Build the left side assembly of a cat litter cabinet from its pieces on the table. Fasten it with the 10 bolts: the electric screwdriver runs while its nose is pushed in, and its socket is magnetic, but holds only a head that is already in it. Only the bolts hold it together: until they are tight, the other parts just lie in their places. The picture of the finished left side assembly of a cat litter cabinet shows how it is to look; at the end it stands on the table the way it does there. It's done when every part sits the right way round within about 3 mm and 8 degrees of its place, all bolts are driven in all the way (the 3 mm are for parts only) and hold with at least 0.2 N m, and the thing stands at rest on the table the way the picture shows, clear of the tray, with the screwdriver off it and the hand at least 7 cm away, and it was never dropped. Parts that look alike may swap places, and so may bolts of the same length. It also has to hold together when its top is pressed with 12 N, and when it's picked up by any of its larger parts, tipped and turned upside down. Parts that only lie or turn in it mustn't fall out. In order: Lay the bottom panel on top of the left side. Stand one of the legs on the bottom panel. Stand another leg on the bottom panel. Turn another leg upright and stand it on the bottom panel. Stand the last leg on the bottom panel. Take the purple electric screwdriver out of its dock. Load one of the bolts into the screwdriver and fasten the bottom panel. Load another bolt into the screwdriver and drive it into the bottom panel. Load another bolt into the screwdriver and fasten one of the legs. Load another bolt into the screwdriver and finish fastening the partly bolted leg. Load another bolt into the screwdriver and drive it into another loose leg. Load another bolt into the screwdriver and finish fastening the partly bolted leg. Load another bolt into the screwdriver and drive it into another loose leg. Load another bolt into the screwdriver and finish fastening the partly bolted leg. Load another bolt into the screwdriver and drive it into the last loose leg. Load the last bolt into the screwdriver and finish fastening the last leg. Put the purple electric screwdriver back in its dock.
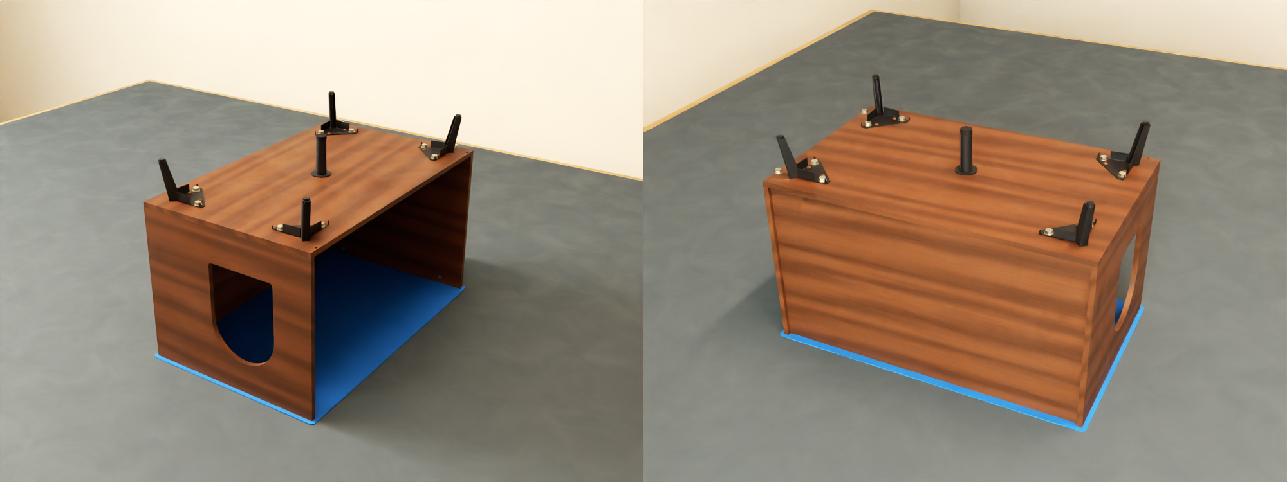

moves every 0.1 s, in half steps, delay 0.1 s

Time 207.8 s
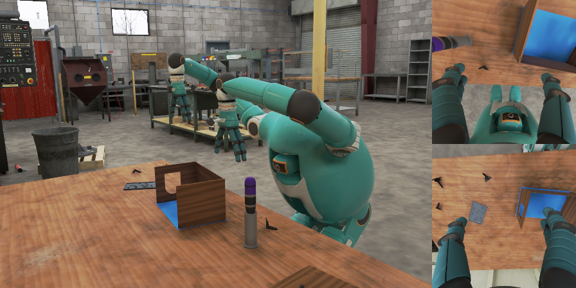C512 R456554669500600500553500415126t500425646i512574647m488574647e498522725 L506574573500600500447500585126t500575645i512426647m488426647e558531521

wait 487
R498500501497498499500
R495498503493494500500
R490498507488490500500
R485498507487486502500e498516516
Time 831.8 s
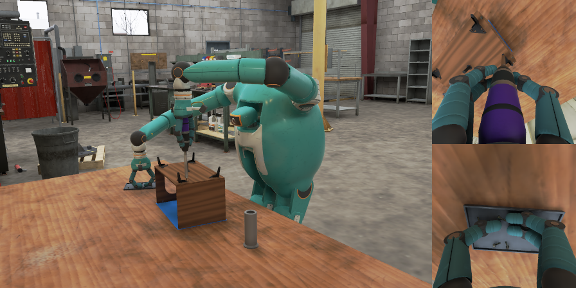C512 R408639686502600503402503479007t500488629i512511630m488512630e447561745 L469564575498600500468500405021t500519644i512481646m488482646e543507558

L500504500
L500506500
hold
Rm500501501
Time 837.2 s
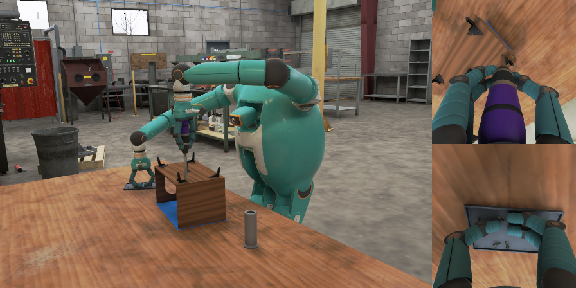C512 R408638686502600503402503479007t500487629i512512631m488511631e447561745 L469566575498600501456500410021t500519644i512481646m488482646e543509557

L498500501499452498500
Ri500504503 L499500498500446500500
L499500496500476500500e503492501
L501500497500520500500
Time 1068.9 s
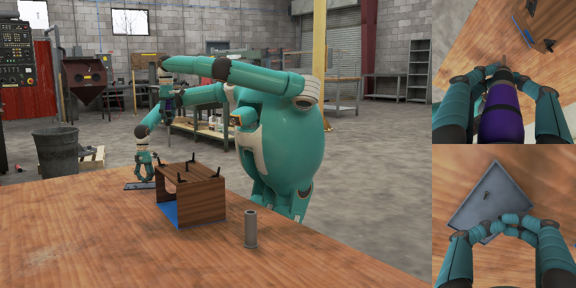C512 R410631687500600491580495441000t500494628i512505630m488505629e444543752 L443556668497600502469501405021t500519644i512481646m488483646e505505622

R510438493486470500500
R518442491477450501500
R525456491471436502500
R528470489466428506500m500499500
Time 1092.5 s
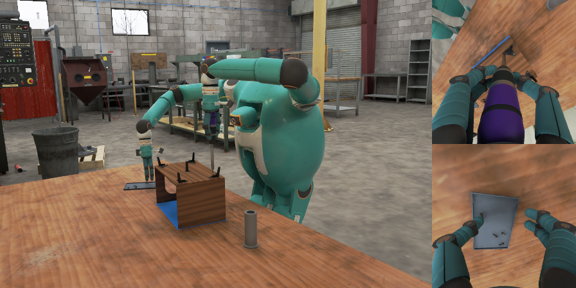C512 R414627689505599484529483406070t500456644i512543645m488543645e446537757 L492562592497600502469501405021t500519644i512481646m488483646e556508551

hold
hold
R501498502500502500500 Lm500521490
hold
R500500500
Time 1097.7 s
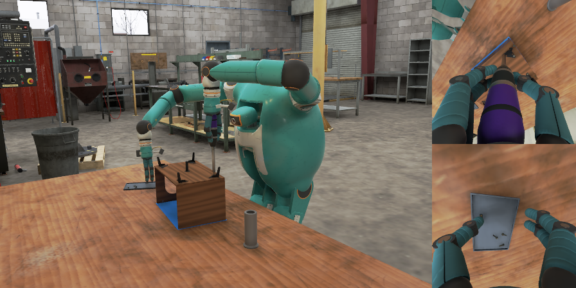C512 R415628690505599484528483406070t500456644i512543645m488543645e446537757 L493564592497600502468501405021t500519644i512481646m488483646e557510550

L500504500
hold
L500500500
Lm500521491
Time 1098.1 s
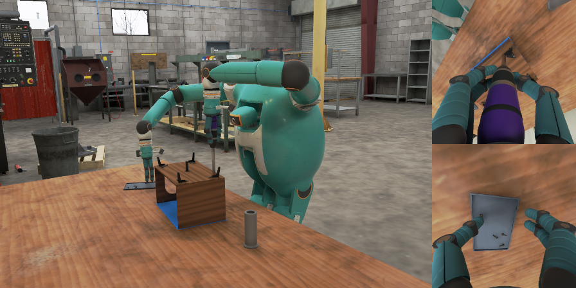C512 R415628689505599484528483406070t500456644i512543645m488543645e446537757 L493565592497600502468501405021t500519644i512481646m488483646e557510550

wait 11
L500500500
L500502500
L501504502
hold
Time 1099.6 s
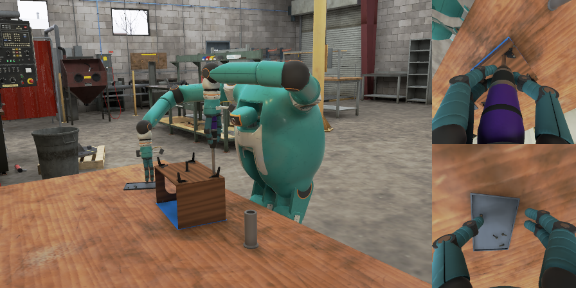C512 R415628690505599484528483406070t500456644i512543645m488543645e446537757 L493566592497600502469501405021t500519644i512481646m488483646e557510550

L500500500500512500500
L500500500500534500500e502498499
hold
L502500499500486500500
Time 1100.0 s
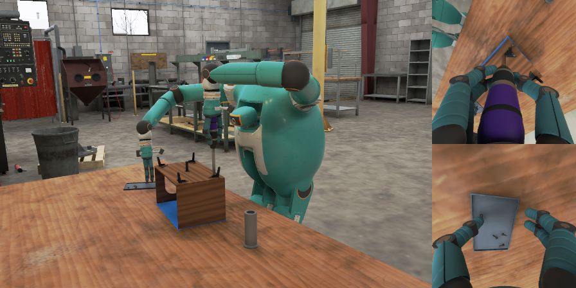C512 R415628690505599484528483406070t500456644i512543645m488543645e446537757 L493566592498600503455501411021t500519644i512481646m488483646e557510550

L502500499500456500500
L503500501500444500500
L501500502500468500500
L498500501500512500500
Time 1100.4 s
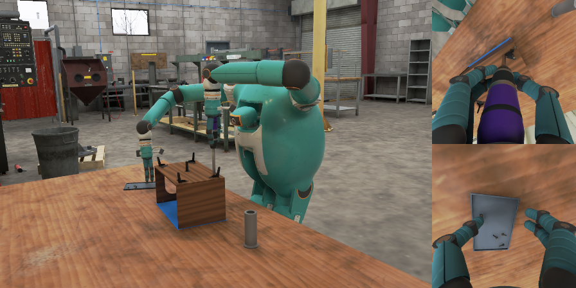C512 R415628690505599484528483406070t500456644i512543645m488543645e446537757 L493566592497600502483501401021t500519644i512481646m488483646e557509550

L497500502500546500500
L498498501500556500500
hold
L499498498500486500500
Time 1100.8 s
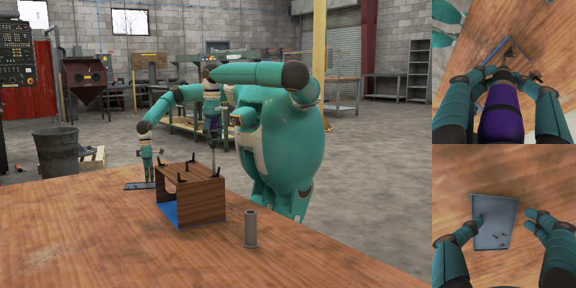C512 R415628690505599484528483406070t500456644i512543645m488543645e446537757 L493566592498600502455501411021t500519644i512481646m488483646e557510550

L502498499500466500500
hold
L500500500501494502500
hold
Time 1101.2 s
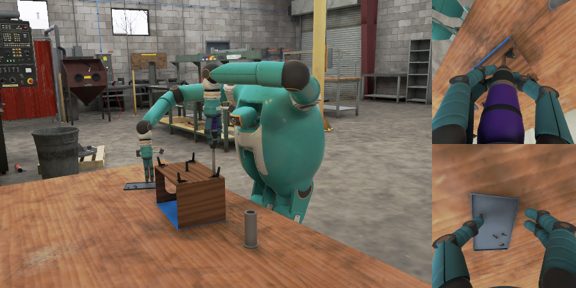C512 R415628689505599484528483406070t500456644i512543645m488543645e446537757 L493566592497600502468501405021t500519644i512481646m488483646e557510550

L500498500500500500500
hold
hold
hold
hold
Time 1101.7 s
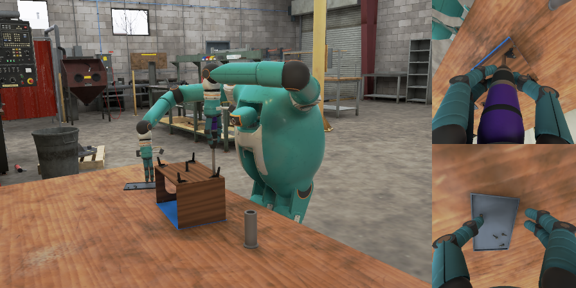C512 R415628689505599484528483406070t500456644i512543645m488543645e446537757 L493566592497600502469501405021t500519644i512481646m488483646e557510550

hold
L500502500
L500506500
L500512500
hold
L500510500
hold
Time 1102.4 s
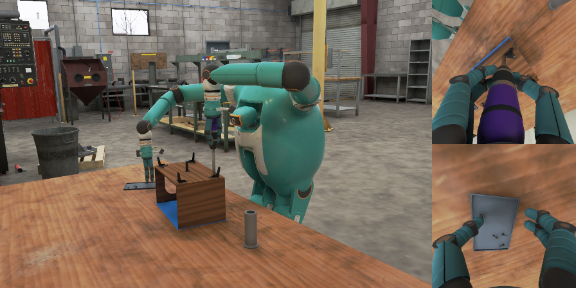C512 R415628690505599484528483406070t500456644i512543645m488543645e446537757 L493567592497600502469501405021t500519644i512481646m488483646e557511550

hold
L500508500
hold
hold
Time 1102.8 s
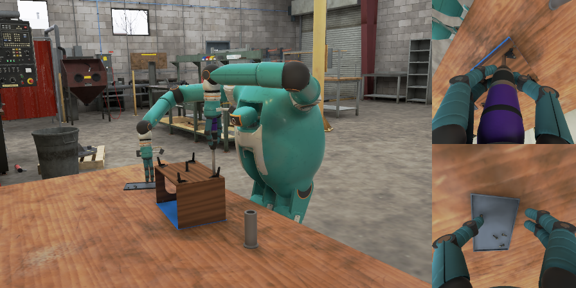C512 R415628690505599484528483406070t500456644i512543645m488543645e446537757 L493567592497600502469501405021t500519644i512481646m488483646e557511550

hold
Le499516496
L500508500
L500510500
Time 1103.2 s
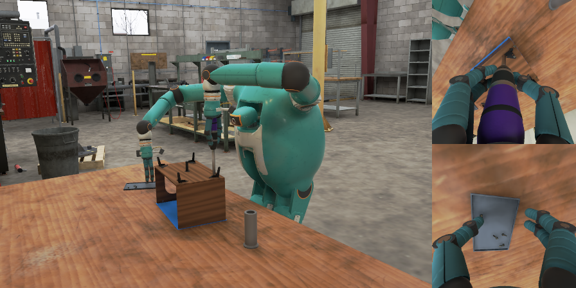C512 R415628690505599484528483406070t500456644i512543645m488543645e446537757 L493567592497600502469501405021t500519644i512481646m488483646e557512550

L500508500
hold
L500510500
hold
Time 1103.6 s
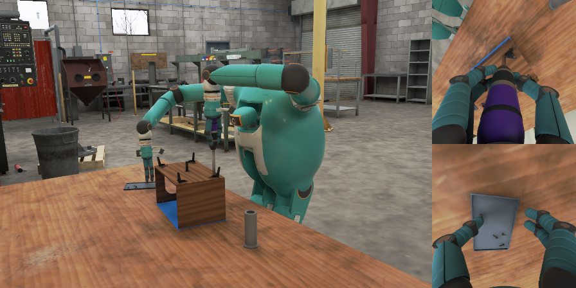C512 R415628690505599484528483406070t500456644i512543645m488543645e445537757 L493567592497600502469501405021t500519644i512481646m488483646e557513550

L500510500
L500510500
hold
hold
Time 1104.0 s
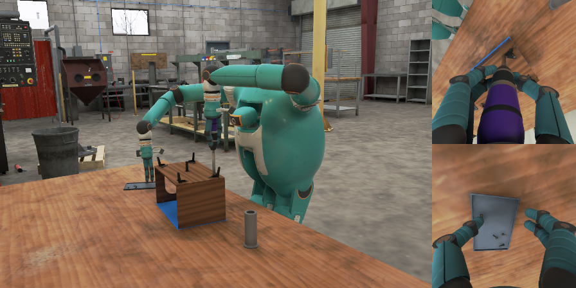C512 R415628690505599484528483406070t500456644i512543645m488543645e445537757 L493568592497600502469501405021t500519644i512481646m488483646e557513550

L500510500
hold
L500510500
hold
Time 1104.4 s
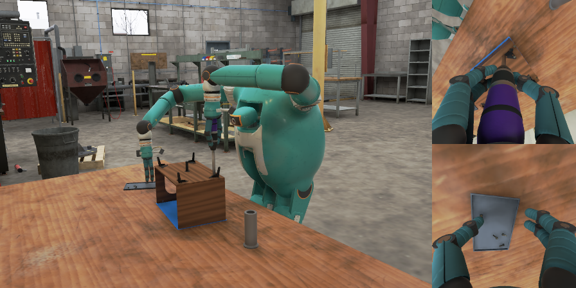C512 R415628690505599484528483406070t500456644i512543645m488543645e445537757 L493568592497600502469501405021t500519644i512481646m488483646e557513550

L500510500
hold
L500512500
hold
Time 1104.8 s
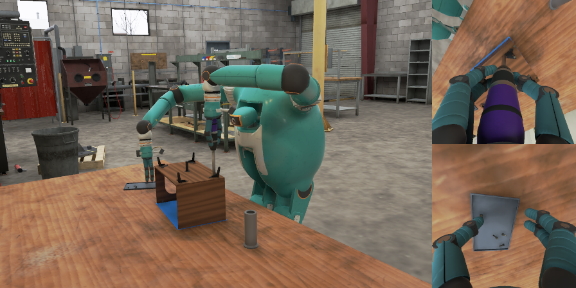C512 R415628690505599484528483406070t500456644i512543645m488543645e445537757 L493568592497600502469501405021t500519644i512481646m488483646e557513550

hold
hold
hold
hold
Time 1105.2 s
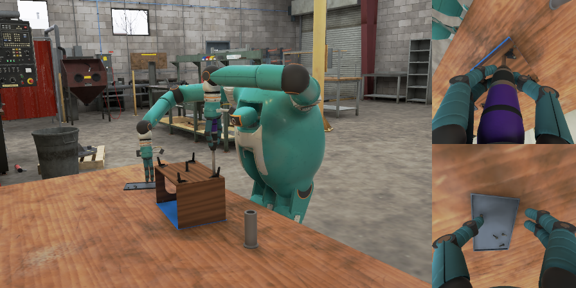C512 R415628690505599484528483406070t500456644i512543645m488543645e445537757 L493568592497600502469501405021t500519644i512481646m488483646e557513550

hold
hold
hold
hold
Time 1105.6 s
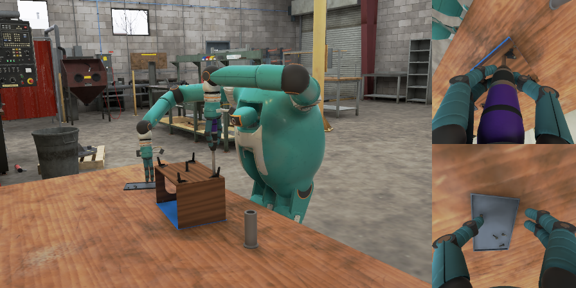C512 R415628690505599484528483406070t500456644i512543645m488543645e445537757 L493568592497600502469501405021t500519644i512481646m488483646e557513550

hold
hold
L500510500
L500512500
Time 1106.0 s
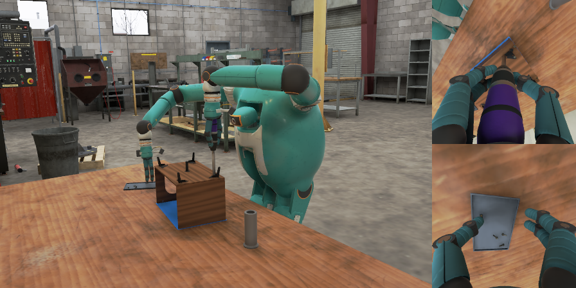C512 R415628690505599484528483406070t500456644i512543645m488543645e445537757 L493568592497600502469501405021t500519644i512481646m488483646e557513550

hold
hold
hold
hold
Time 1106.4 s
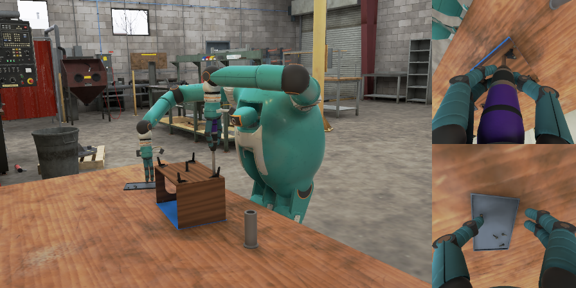C512 R415628690505599484528483406070t500456644i512543645m488543645e445537757 L493568592497600502469501405021t500519644i512480646m488483645e557513550

hold
hold
hold
hold
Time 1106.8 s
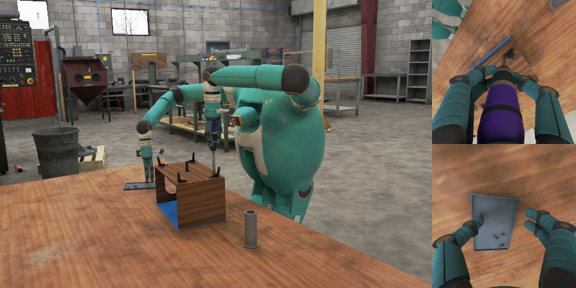C512 R415628690505599484528483406070t500456644i512543645m488543645e445537757 L493568592497600502469501405021t500519644i512481646m488483646e557513550

hold
L500504500
L500492500
L500480500
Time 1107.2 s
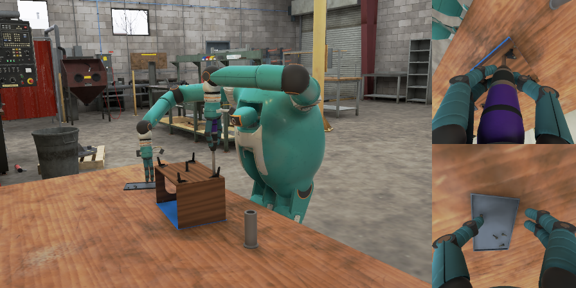C512 R415628690505599484528483406070t500456644i512543645m488543645e445537757 L493568592497600502469501405021t500519644i512481646m488483646e557513550

L497468499
L500446500
L503432501
L495436508
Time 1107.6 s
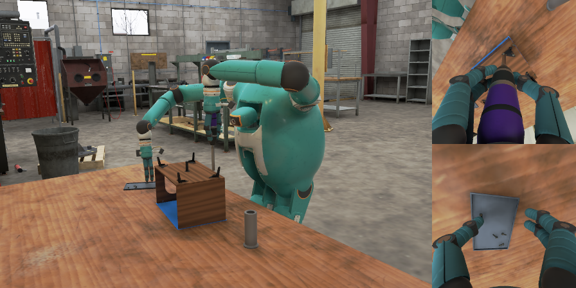C512 R414627689505599484528483406070t500456644i512543645m488543645e445537757 L493561592497600502469501405021t500519644i512481646m488483646e557510550

L485454521
L471478543
L454492565
L444500582
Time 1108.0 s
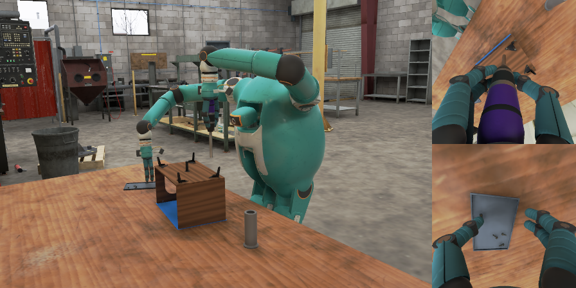C512 R415627689505599484528483406070t500456644i512543645m488543645e445537757 L490551596497600502469501405021t500519644i512481646m488483646e552505553

L441500589
L442500590e422488560
L443498589
L443496589
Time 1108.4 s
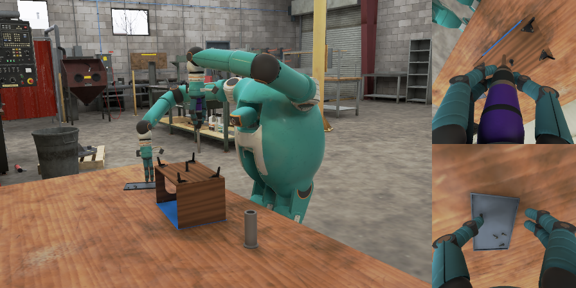C512 R414628689505599484528483406070t500456644i512543645m488543645e445537757 L477551615497600502469501405021t500519644i512481646m488483646e534504565

L445498591
L445500591
L442500590501500502500
L442500590
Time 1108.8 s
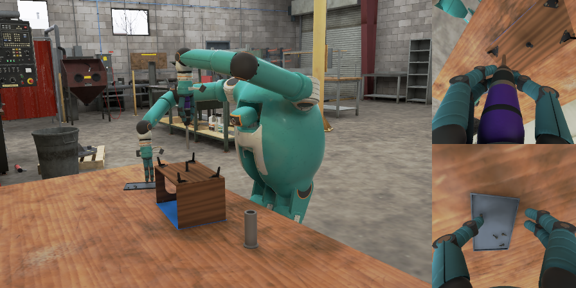C512 R415628689505599484528483406070t500456644i512543645m488543645e446537757 L465551634498600502469501405021t500519644i512481646m488483646e519502581

L442496588
L442496588
L443496589
L451502579
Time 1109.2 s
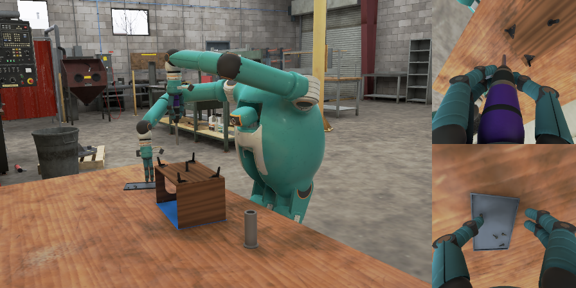C512 R415628689505599484528483406070t500456644i512543645m488543645e446537757 L452551653498600502469502405021t500519644i512481646m488483646e509502602

L461508561
L475518538
L488526518
L496524505
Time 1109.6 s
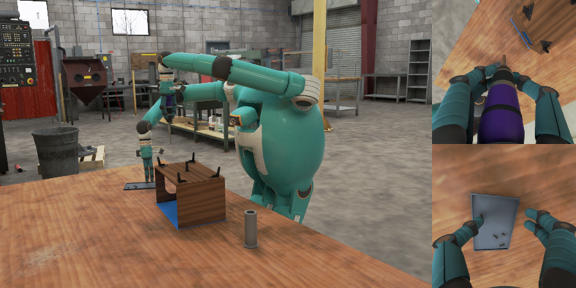C512 R414628690505599484528483406070t500456644i512543645m488543645e446537757 L444553667498600502469501405021t500519644i512481646m488483646e505505621

hold
hold
hold
hold
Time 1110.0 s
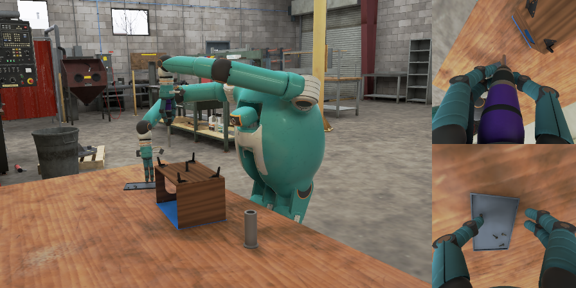C512 R415628689505599484528483406070t500456644i512543645m488543645e446537757 L444556668497600502469501405021t500519644i512481646m488483646e504506621

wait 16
R500504500
R500514500
R499520498498498501500
R499518498
